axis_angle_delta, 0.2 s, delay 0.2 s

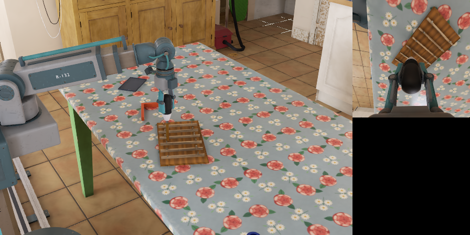R 541 -192 179, 0 0 -100, 97 26 0, 36. Base. Camera -124 -1386 914, 44 75 -50, 86 -52 -2

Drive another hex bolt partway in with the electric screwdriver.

position: -0.3 0.3 -0.2; gripper: 2.0
